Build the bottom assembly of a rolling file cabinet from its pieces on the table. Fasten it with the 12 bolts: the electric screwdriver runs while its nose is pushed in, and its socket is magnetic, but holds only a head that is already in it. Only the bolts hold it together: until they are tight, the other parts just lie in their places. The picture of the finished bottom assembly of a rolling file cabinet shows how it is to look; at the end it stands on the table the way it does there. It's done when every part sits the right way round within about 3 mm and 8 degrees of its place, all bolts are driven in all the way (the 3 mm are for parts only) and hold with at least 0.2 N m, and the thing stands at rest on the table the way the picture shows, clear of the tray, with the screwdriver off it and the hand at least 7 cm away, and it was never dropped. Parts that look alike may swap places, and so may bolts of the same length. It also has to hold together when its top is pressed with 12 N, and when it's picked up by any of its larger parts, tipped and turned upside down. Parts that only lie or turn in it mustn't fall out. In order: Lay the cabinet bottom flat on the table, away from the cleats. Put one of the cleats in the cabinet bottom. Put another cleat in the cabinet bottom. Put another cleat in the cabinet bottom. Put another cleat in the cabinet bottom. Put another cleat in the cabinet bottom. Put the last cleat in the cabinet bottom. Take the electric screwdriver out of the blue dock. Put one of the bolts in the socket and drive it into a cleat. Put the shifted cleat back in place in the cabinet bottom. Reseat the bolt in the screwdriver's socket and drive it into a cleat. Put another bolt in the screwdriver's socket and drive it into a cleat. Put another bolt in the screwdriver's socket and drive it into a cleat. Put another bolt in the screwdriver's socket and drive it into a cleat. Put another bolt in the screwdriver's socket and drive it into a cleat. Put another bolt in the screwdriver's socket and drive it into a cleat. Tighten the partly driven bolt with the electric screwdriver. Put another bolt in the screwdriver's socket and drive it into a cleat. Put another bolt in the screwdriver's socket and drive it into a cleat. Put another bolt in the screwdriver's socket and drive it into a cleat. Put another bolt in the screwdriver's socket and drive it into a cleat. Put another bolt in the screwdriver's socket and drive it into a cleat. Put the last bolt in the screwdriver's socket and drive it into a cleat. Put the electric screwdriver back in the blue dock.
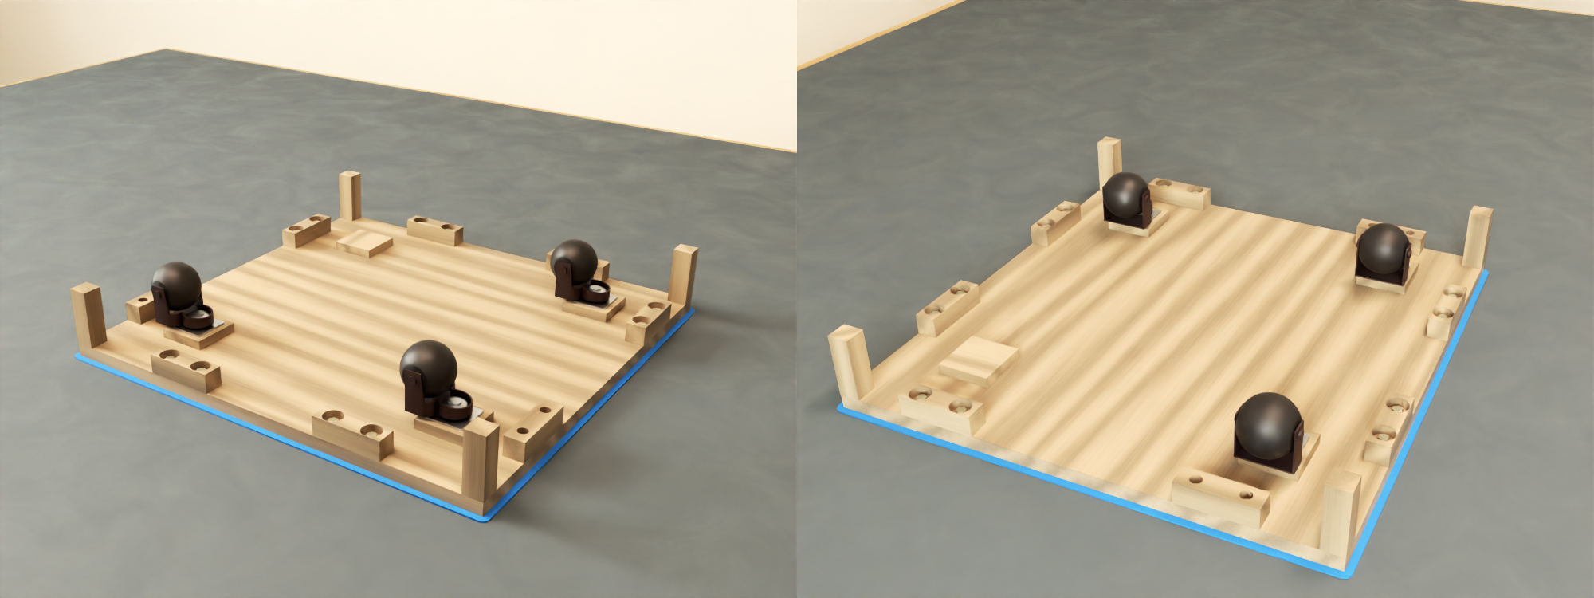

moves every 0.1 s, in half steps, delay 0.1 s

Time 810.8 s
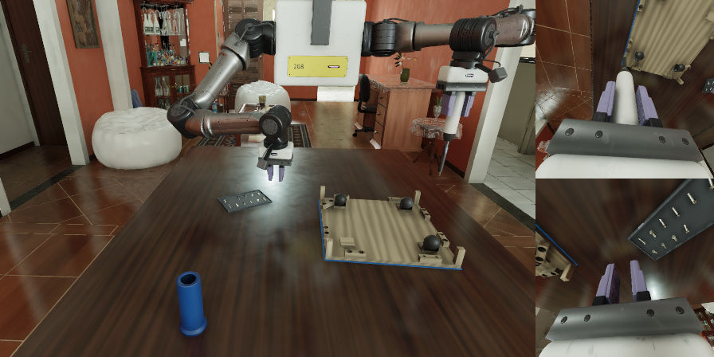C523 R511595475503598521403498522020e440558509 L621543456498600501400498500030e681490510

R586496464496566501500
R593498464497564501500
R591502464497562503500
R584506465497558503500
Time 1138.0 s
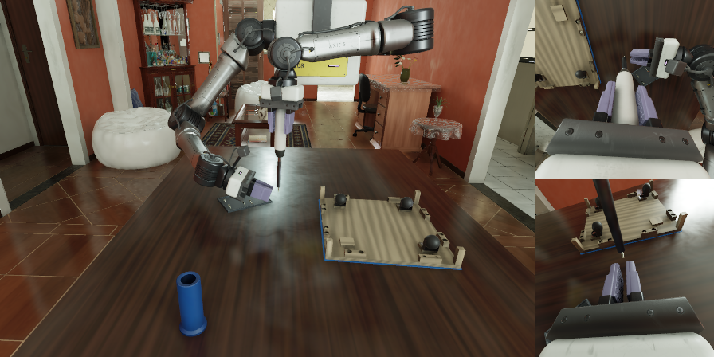C523 R504595453593534484484498401009e431566534 L513553452497600500406497535030e591494470

R471494509497450533500 L530496498500498500500
R476494509496446535500 L559496499500494500500
R480494510494444536500 L587494505500492500500e584484495
R482498511490444537500 L603494508500490500500
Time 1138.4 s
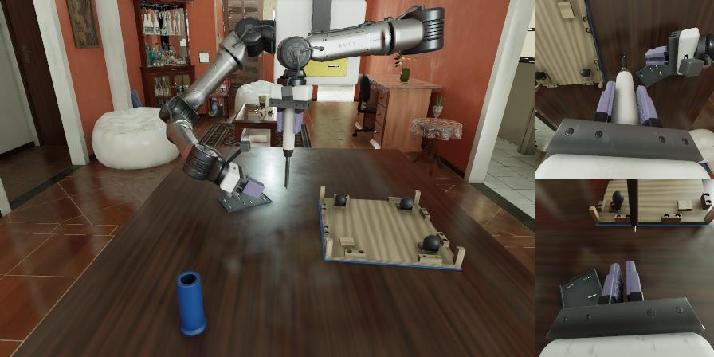C523 R498594455583554514519497402009e428558524 L520553452497600500405497532030e597494470

R483500511486444535500 L609494504500490500500
R486502510484444533500 L609498504501490498500
R486502510481444531500 L608498506501488498500e600490517
R484504509478446528500 L605502509500488500500
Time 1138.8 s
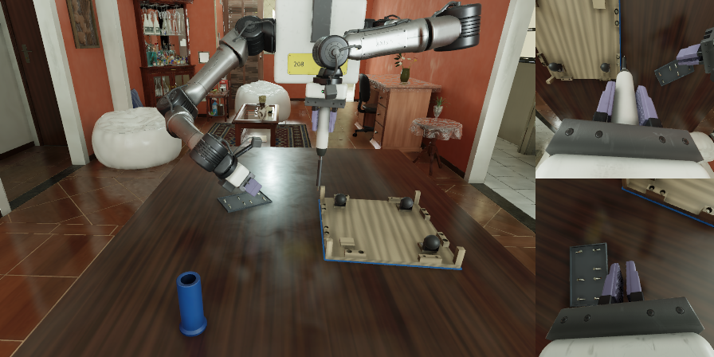C523 R496594458557574535556496417009e430551513 L542552454497600499403498525030e618492470

R483504511476446528500 L605502509500490500500
R485502512473446524500 L607498509500490500500e596492533
R490504511469446521500e498484487 L612500507503490499500
R490506509469446517500 L614500506502490501500e598494548
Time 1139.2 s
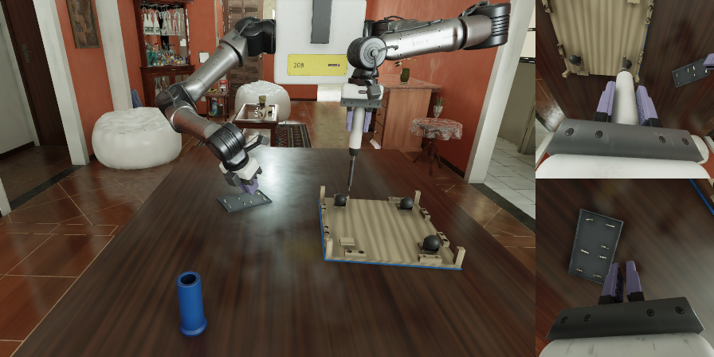C523 R492595461528589536584496445009e431546508 L564553455497600499402497518030e638491476

R491508514468446514500 L613502505500490500500
R490504516466446512500 L609496504498490499500
R491508514466446507500 L607502503501490498500
R491510514465446505500 L604500504503488499500
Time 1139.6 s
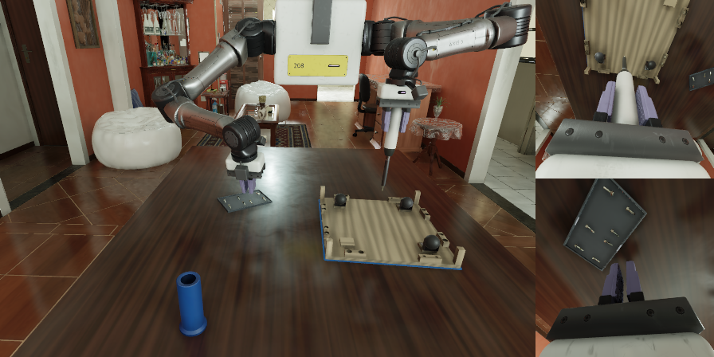C523 R490597464507598520598497482009e428544508 L587553456497600498401497511030e658490487

R492510516464446500500 L606500505500488500500e572498567
R492512518465446496500 L605502509500490500500
R491512520467446493500 L592510509500492500500
R491514520467448491500 L572524506500494500500
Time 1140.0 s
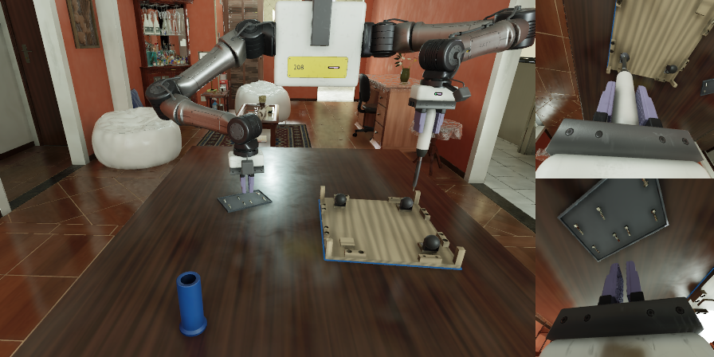C523 R488600468504600497598497522009e422543513 L609554458497600499400497503030e673491500

R492522516471454492500 L544546502500496500500
R494530513477464492500 L520560503
R497538508487480495500 L506560502e496520494
R499540504e504508514 L499548502
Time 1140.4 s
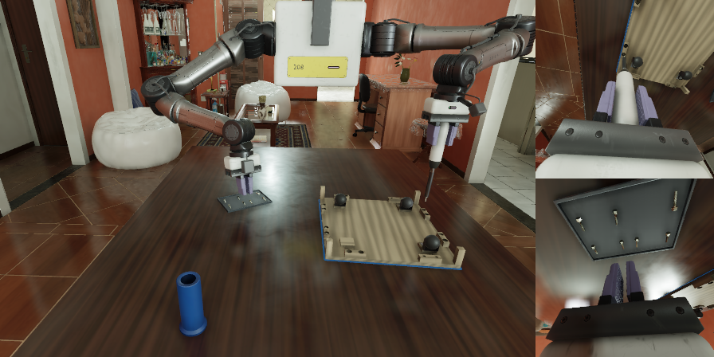C523 R486605471513597480586498550009e415541521 L617564458497600499400497501030e679495507

R502526501 L500524500e496508494
hold
hold
hold
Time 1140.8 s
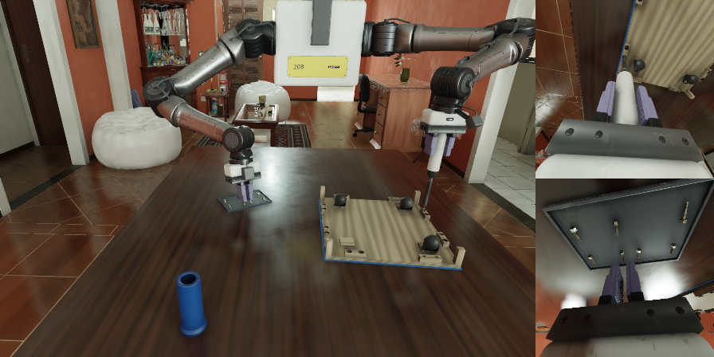C523 R486610471514597480586499551009e416543522 L617569459497600499400497501030e678498506

hold
hold
L500498500
hold
hold
